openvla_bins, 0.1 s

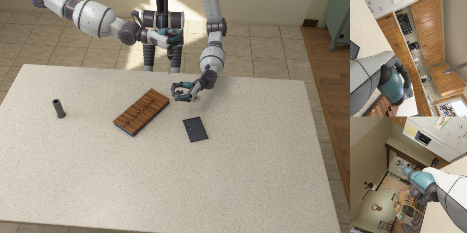R 48 -363 1414, 93 -31 17, 35 77 -54, 0, tips 87 116 98, 31 49 86, 7 47 78. L -22 -131 1650, -98 -7 -20, -6 -83 55, 0, tips 24 -49 133, 28 -65 135, 9 -55 86. Base. Camera 1376, 1 -63 -77

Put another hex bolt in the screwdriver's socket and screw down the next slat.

128 128 128 128 128 128 0 128 128 128 128 128 128 128 128 128 127 128 128 128 128 128 1 128 128 128 128 128 128 128 128 128 128 128 128
